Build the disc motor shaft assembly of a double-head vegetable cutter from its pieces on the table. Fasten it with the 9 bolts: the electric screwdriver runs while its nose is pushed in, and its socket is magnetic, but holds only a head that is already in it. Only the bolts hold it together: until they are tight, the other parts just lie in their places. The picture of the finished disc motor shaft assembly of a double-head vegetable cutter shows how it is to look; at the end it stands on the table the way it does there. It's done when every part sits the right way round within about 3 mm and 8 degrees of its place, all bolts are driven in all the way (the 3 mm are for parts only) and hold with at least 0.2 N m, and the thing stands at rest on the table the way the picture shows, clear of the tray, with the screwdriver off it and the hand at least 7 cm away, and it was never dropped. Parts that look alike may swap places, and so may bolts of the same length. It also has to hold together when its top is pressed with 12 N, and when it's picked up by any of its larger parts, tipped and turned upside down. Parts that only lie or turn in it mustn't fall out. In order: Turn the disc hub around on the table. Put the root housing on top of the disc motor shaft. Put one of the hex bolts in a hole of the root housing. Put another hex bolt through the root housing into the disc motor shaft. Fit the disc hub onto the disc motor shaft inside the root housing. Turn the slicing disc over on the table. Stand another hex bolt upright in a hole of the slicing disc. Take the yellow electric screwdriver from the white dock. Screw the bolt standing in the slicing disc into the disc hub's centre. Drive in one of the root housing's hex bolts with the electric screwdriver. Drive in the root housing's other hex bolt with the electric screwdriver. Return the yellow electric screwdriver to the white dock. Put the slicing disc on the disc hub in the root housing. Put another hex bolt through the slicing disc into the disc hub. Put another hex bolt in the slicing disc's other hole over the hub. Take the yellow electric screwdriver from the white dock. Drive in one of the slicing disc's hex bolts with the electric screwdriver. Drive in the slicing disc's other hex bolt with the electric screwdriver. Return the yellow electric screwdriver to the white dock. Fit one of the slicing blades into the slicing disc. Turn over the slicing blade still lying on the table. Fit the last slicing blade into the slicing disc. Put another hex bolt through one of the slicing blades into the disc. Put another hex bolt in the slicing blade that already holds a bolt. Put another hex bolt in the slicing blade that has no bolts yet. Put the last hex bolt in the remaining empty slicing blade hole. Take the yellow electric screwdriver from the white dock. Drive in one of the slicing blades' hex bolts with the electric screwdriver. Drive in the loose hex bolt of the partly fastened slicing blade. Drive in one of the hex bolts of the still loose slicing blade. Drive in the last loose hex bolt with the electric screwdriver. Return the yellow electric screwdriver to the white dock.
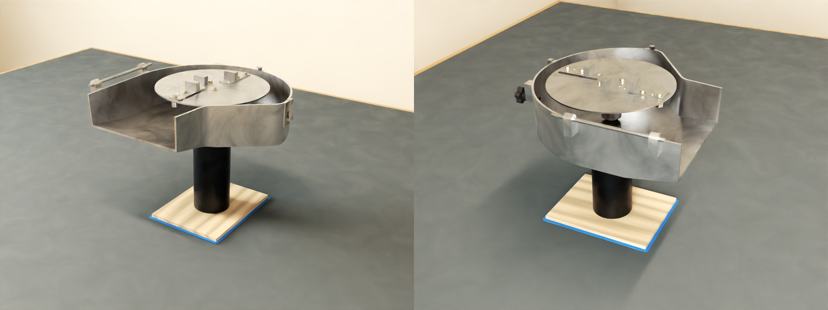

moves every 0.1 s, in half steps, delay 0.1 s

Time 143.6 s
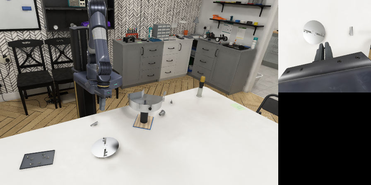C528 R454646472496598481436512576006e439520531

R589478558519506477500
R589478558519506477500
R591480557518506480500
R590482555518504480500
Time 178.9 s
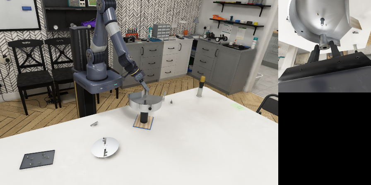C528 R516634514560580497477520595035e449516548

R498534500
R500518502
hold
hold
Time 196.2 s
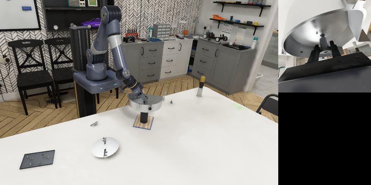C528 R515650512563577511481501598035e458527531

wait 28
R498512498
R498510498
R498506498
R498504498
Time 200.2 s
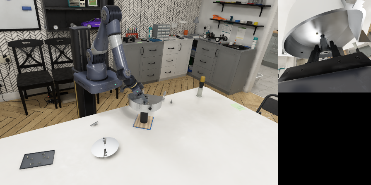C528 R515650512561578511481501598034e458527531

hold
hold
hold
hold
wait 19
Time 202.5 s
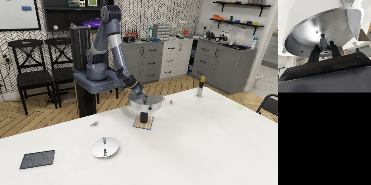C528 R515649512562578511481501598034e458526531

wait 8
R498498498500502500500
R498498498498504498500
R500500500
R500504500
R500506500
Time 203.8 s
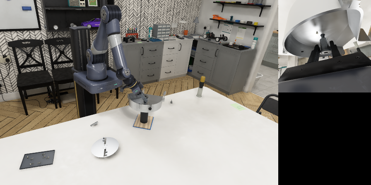C528 R515650512562578510483502599034e458526532

R500504500
R498504498
R498506498
R498506498
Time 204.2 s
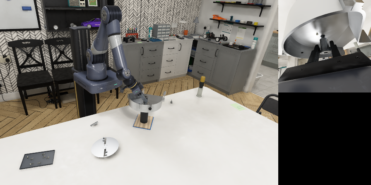C528 R515651512562578510483502598034e459527531

R498506500
R498506498
R498506498
hold
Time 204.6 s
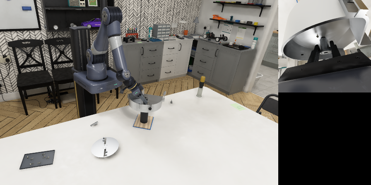C528 R515652512562578510483502598034e460528530

R498498500500500500500
hold
hold
hold
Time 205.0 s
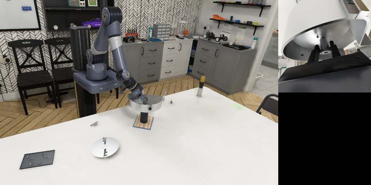C528 R515653512562577510483501598034e460528530

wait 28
R498500498500500500514
R498500498500500500510
hold
R500498502
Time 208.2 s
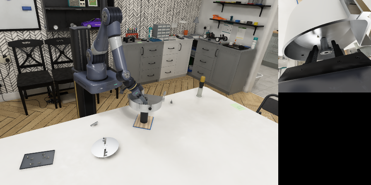C528 R515653512562578510483501598044e460528529

hold
hold
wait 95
R498492500
R498474500
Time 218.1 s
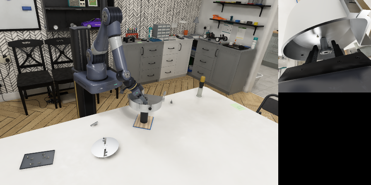C528 R515653512562578510483501598044e460528530

R500450500500502500500
R502428498498506502500
R503418493497512507478
R509420484496516511500
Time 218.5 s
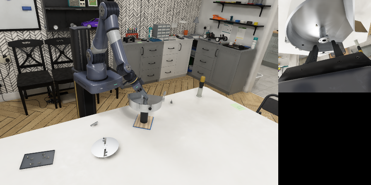C528 R516640511562579507486502599044e455522537

R519436473497518513500
R528458461497520513500
R536478451495522515500
R544496441496526517500
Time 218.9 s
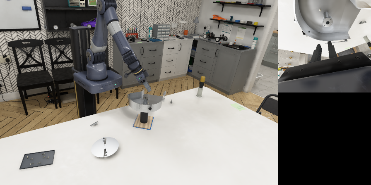C528 R520628504554584496500504600022e450516547

R548512438496528519500
R545522437494530520500
R541530437492534520500
R537540436493536524500
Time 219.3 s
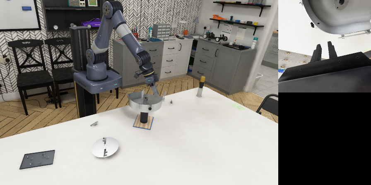C528 R531631491539591483520510598022e459521543

R534548433492538526500
R529556428490544529500
R520564426491548531500
R508566426491546531500
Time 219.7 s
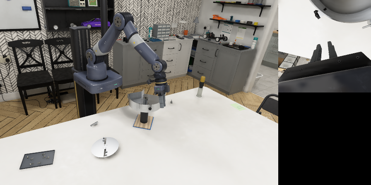C528 R539643475512595470545522586022e475535535

R492568430491546531500
R473572434491548531500
R454572441489548533500
R436566451491546531500
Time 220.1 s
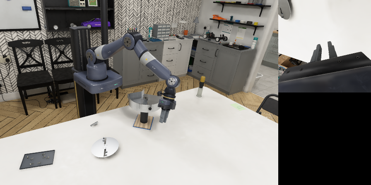C528 R536658460477591465565540564022e490559526

R423560460491544531500
R411554469491542531500
R406550476492540528500
R404544483492540526500
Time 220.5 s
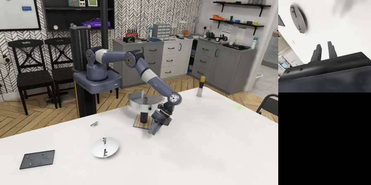C528 R519671452447580472571560538022e493584517

R405540487491536525500
R399538490493532524500
R400536492495528522500
R404532493496524517500
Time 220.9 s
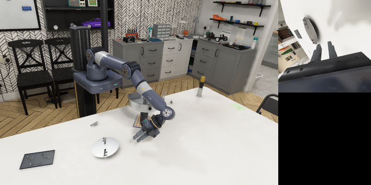C528 R498680449427567485565574515022e489600511

R417526496497518513500
R434520498497512507500
R454514498498506502500
R477504497
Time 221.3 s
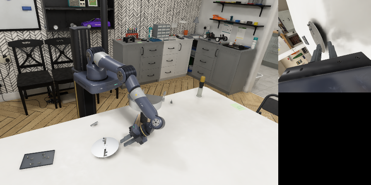C528 R482686448421561493561579506022e483604506

hold
R500498502
hold
hold
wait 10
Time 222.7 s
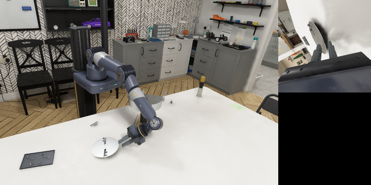C528 R480686448421561493560579506022e482603505

R494500501
R488502501
R481504498
R475508497
R471510500
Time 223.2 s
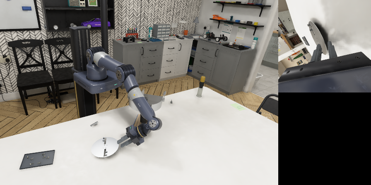C528 R478687447421561493560579506022e481602504

R478506501
R484504500
R490502500500500502500
R494500499
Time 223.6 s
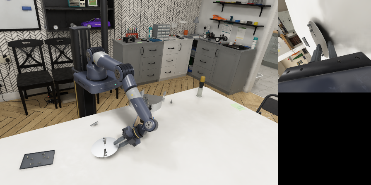C528 R473689447421561493560579506022e480600503

R498500500500500500500
R496492501
R494478501
R490464500
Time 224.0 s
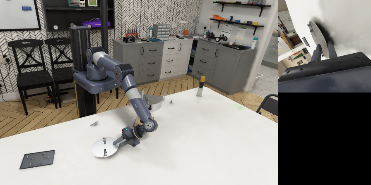C528 R473689447420560493560580506022e479600503

R485458499
R484456500
R482458500
R481462498
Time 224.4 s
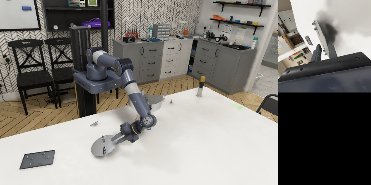C528 R470681447421560493560580506023e478591502

R481466498
R485474499
hold
R498496500
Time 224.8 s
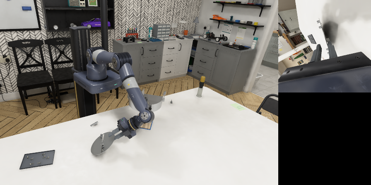C528 R467674446421560493560580506023e476583502

R498498500500500500478
hold
hold
hold
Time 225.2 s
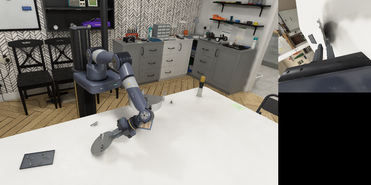C528 R467673446421560493560580506009e476583502

hold
hold
hold
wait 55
R500488502503500493500
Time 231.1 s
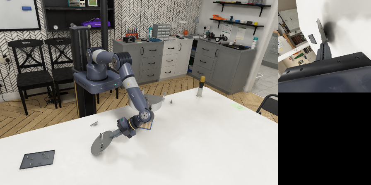C528 R467673446420560493560580506001e476583502

R501470504505496485500
R501452504510492473500
R502442508517490459500
R499444513522488452500
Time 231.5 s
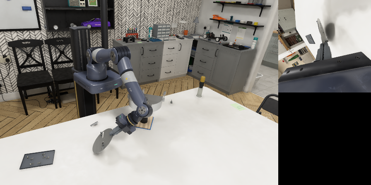C528 R467668447428569494568572511001e473572503

R495450515523486450500
R492458520523486450500
R489464523523488450500
R486472528523488448500
